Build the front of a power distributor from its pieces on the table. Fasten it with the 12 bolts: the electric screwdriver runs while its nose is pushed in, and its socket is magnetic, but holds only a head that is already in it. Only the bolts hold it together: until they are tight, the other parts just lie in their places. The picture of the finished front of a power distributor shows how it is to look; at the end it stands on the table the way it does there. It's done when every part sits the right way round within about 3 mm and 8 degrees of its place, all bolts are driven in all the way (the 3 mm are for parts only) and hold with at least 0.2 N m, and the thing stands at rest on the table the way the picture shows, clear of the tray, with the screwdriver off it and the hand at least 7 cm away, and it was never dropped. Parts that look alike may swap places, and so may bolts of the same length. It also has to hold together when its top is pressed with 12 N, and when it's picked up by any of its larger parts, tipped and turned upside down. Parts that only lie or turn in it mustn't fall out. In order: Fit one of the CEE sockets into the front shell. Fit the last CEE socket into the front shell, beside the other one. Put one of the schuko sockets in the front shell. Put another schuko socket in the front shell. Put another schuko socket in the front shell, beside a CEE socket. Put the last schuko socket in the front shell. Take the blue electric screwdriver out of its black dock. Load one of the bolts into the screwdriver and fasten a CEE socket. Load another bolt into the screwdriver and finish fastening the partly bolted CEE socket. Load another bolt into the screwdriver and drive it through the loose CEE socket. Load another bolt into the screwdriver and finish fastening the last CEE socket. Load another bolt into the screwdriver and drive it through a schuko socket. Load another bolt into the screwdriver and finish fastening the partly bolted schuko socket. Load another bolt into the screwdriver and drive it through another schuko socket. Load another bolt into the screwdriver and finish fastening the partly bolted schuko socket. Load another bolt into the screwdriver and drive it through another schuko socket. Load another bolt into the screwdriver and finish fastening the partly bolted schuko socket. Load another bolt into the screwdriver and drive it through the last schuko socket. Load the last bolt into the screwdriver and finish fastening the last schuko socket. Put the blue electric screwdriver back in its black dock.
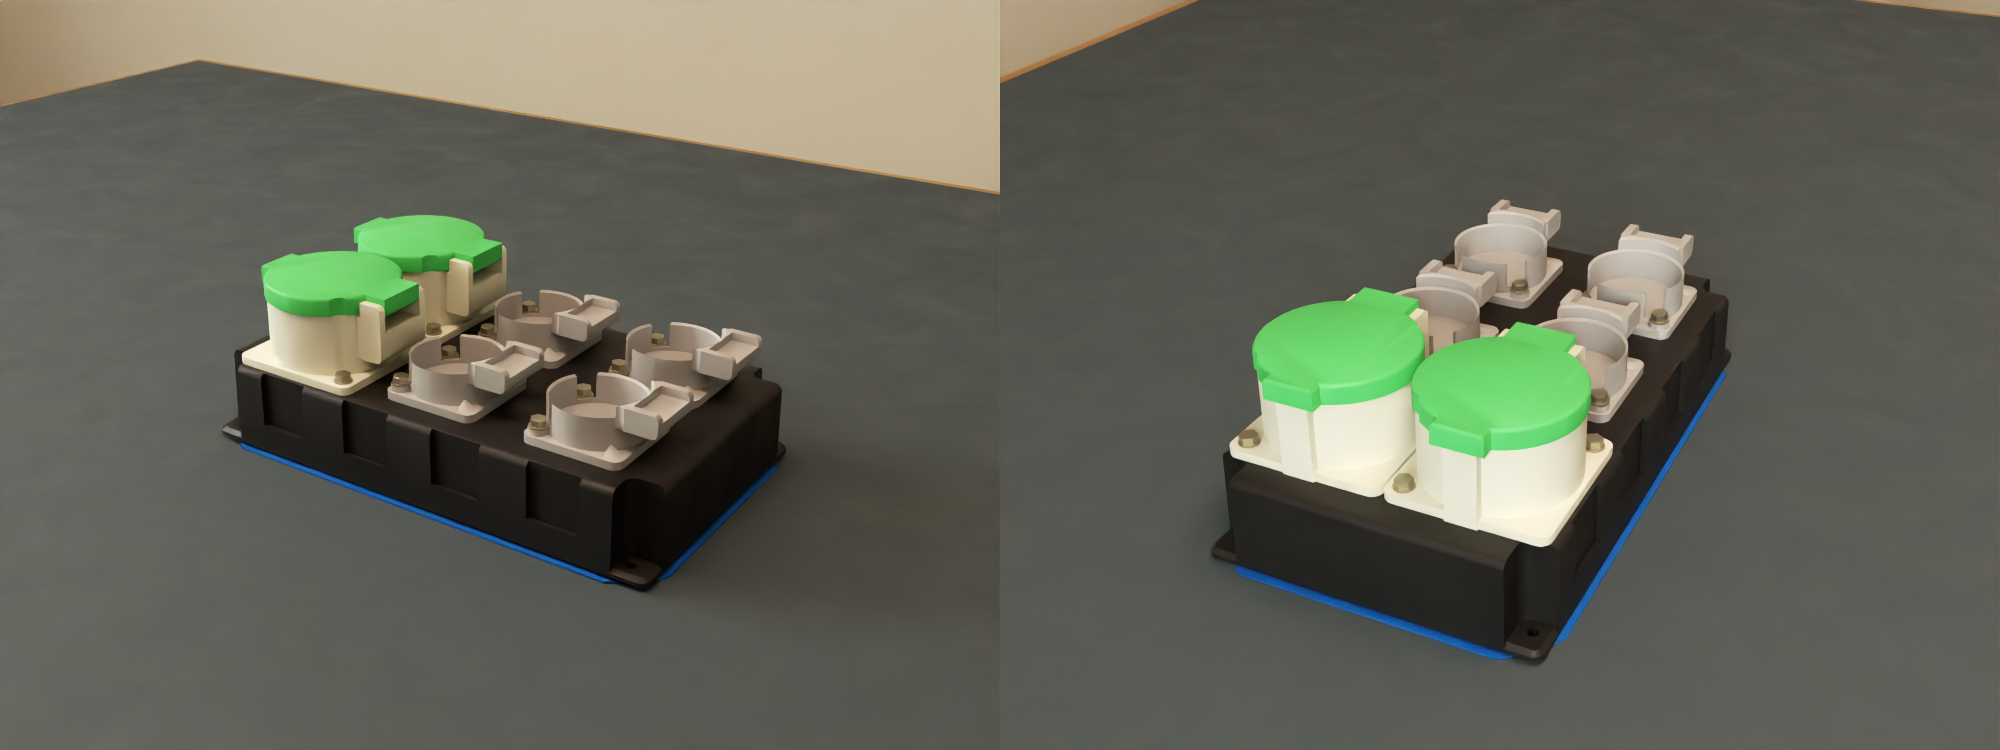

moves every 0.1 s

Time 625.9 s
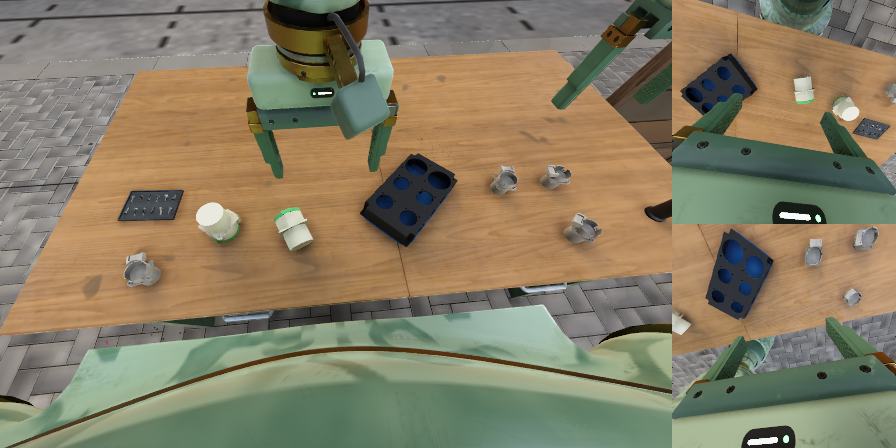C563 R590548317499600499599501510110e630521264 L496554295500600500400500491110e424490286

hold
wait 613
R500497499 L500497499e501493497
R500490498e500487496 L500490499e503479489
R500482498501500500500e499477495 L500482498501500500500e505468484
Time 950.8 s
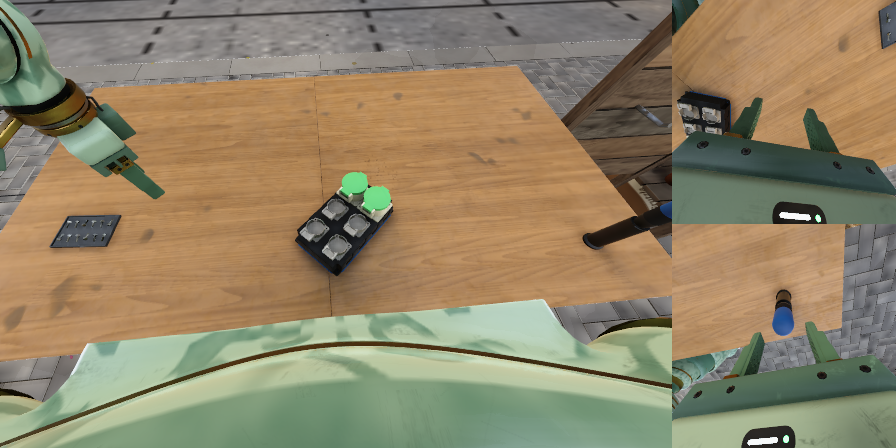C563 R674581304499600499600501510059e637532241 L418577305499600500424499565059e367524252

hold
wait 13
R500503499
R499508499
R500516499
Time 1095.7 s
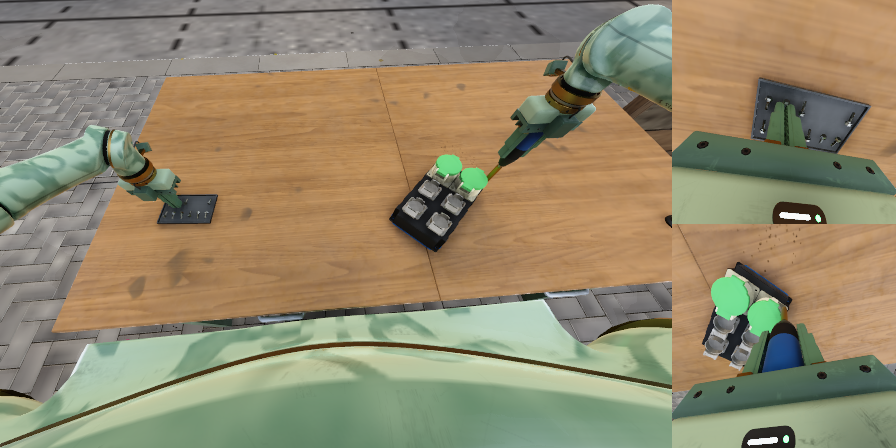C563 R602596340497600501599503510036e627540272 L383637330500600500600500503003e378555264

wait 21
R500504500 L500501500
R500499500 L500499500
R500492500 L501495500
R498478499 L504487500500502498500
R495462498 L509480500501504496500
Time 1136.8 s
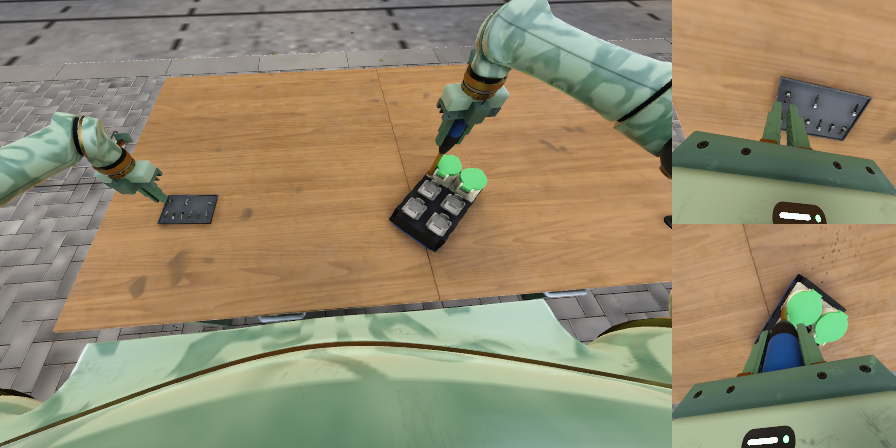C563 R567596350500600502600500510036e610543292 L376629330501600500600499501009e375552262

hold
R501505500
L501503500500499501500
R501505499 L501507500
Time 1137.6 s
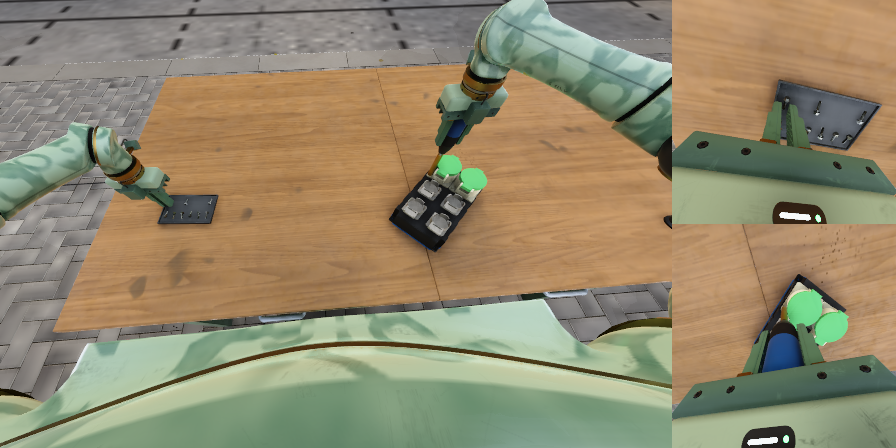C563 R567597351500600502600499510036e610544292 L377635330501600500600499502009e377555263

L501504500
L502502500
L503501500
L503501501
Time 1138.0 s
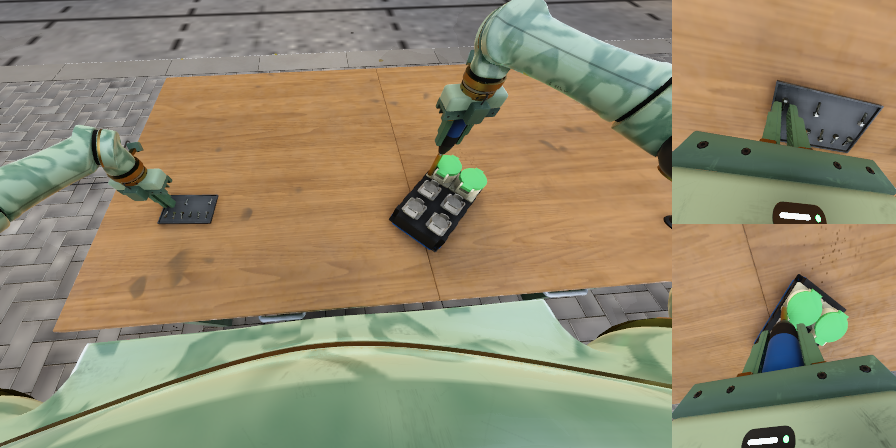C563 R567597351500600502600499510036e610544292 L378636330500600500600500502009e377555264

L502502501
L501504501
hold
L501501501
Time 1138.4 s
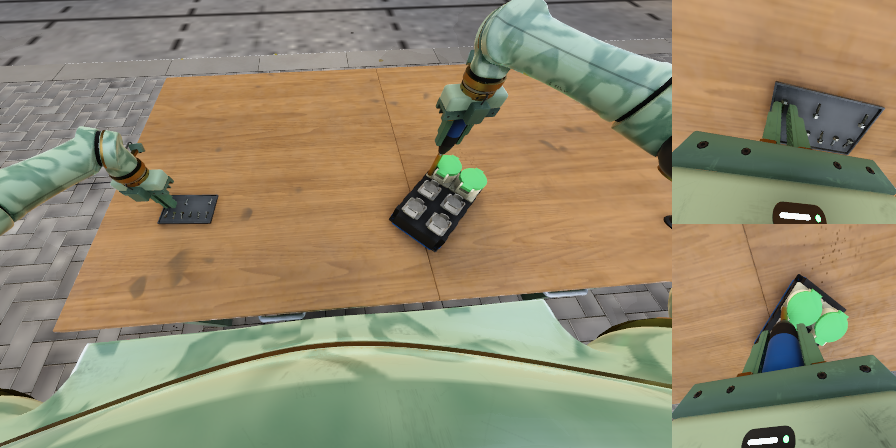C563 R567597351500600502600499510036e609544292 L378637330501600500600499502009e378556264

L501500501500500500491
hold
hold
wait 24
R500501499 L500497500
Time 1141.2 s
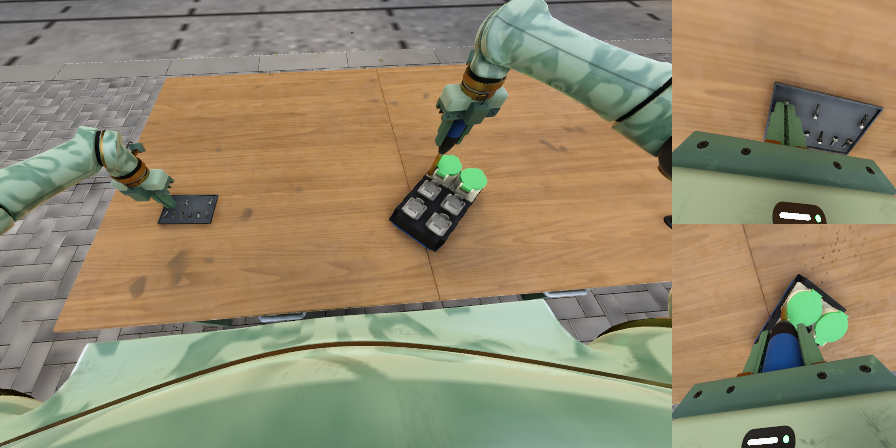C563 R567597351500600502600499510036e610544292 L378637330501600500600499502003e378556264

R500495499 L501491500
R499483499 L507483499501503498500
R499469498 L515477497502506494500
R491459496 L527477498503511489500
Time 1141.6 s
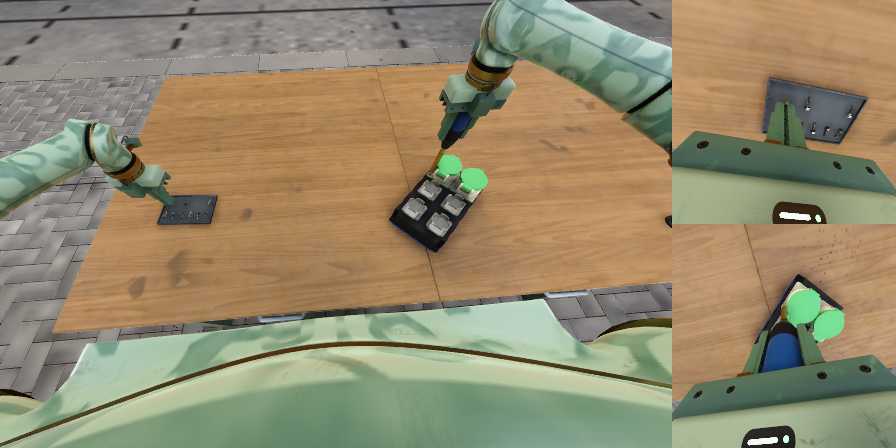C563 R567590350500600502600500510036e610540292 L381631329504600502600496498003e375553261

R481462494 L540482500505516484500
R469473492 L549488501507519482500
R460482489 L553489501509520480500
R454487487 L554490500510519480500
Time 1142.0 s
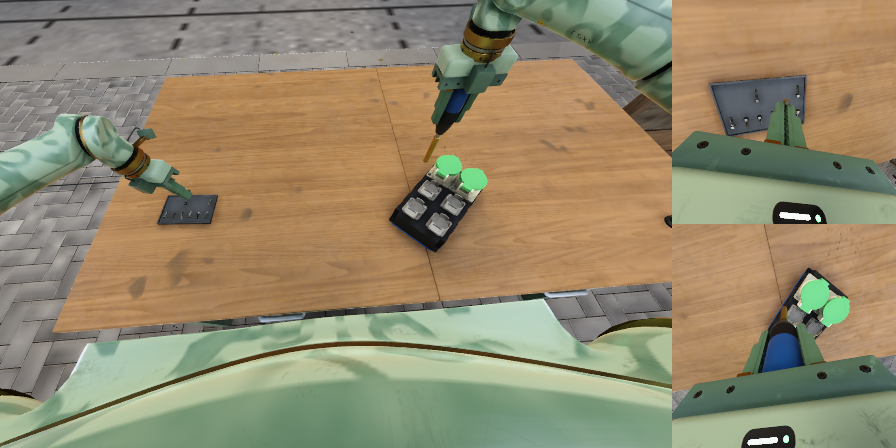C563 R557579347500600502600499510036e605533296 L397626330525597506594477475003e374553258

R452490488 L554491499512519480500
R451493489500500501500 L554494498514519480500
R451495489e471497516 L552495498515518480500
R452494489 L553493499516516481500
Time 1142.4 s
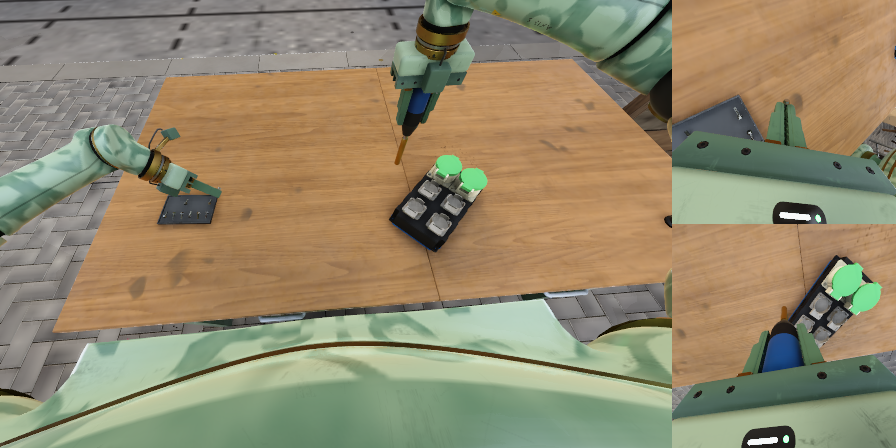C563 R535575342500600502600499510036e594530303 L422622330556582512571460442003e374559256

R453494489 L555490499517516481500
R453493489500500501500 L554489499517516481500
R452492489 L552491499518515480500
R451493489 L551492499519514480500
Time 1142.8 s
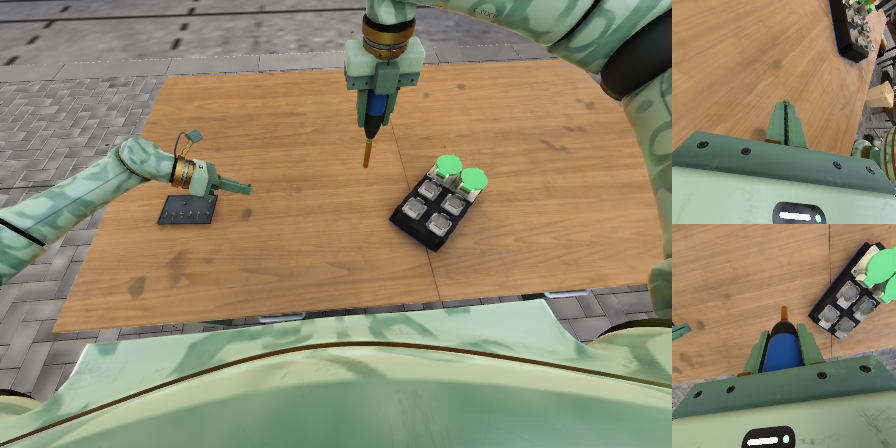C563 R517573338500600502600500510036e580526308 L441619330576564514547461421003e379567257

R451494488e461496508 L551491498519512481500
R451494487 L552490497520511481500
R451493487500500501500 L552490496521510481500
R455495489 L549489496520509482500
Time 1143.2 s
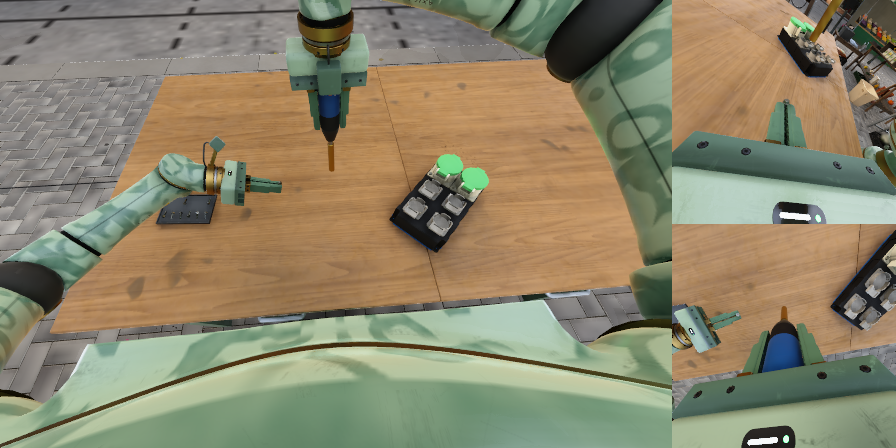C563 R494570332500600501600500510036e562523310 L466614330594533512520479404003e388579257

R462500490 L545490496519507484500
R475503494 L534493498515505487500
R487505497 L523496500511503491500
L511497500506501496500
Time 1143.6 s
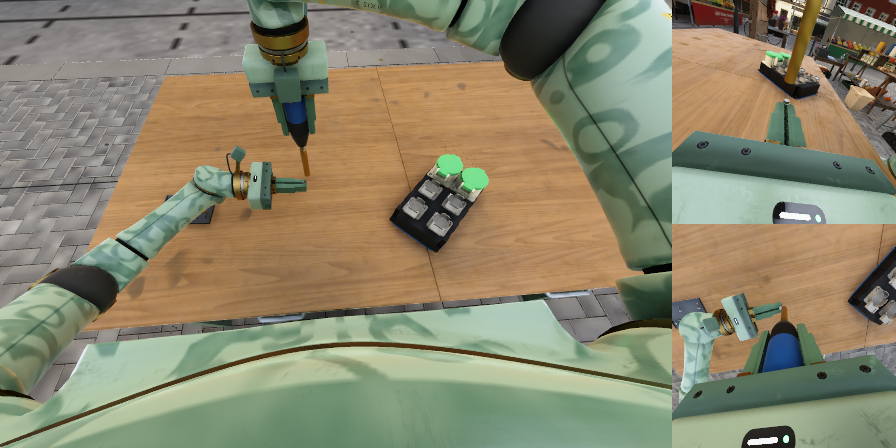C563 R483571330500600502600500510036e551523310 L480612329599513509509497400003e399588259

R500501500 L504499499502500499500
hold
hold
hold
hold
